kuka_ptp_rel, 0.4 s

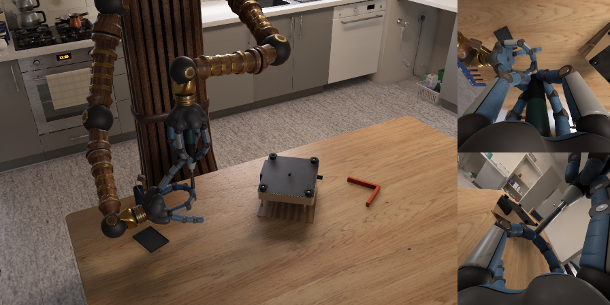R joints 44 35 -58 40 128 -99 -25, 663 -194 941, 1 99 15, 100 -1 0, 0, tips 0 -8 163, 131 0 169, 1 9 162, -132 0 168. L joints 2 69 -78 84 64 -95 30, 650 -196 1072, 7 -5 -100, -67 74 -9, 22, tips 0 21 177, 13 -8 176, -13 -21 177, -26 12 176. Torso joints 488. Base. Camera 1850 -609 1832, -78 36 -51, 44 90 -4

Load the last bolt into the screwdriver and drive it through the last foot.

R: SET_index({index_x 1.9, index_y 0.0, index_z -2.0})
R: SET_ring({ring_x -2.1, ring_y 0.0, ring_z -1.6})
L: PTP_REL {A1 -0.27, A2 0.72, A3 1.08, A4 0.58, A5 0.29, A6 -1.19, A7 1.40}
L: GRIP(7.4)
L: SET_thumb({thumb_x 0.0, thumb_y 0.0, thumb_z 1.0})
